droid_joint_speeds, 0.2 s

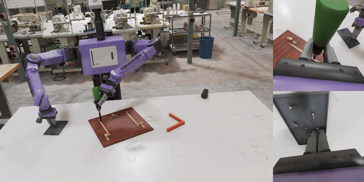R joints 105 53 48 77 88 94 -1, 498 -386 784, -30 6 -95, -21 -98 0, 9. L joints 105 24 62 104 23 27 74, 566 -89 915, 56 -66 -50, -76 -65 0, 31. Torso joints 679. Base. Camera 1825 -63 1562, -89 15 -43, 20 98 -7

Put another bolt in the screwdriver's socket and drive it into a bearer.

[-0.04, 0.00, 0.01, -0.01, 0.02, -0.05, 0.03, 0.90, -0.05, 0.01, 0.01, 0.00, -0.06, 0.02, 0.01, 1.00, 0.000, 0.000, 0.000, 0.00]
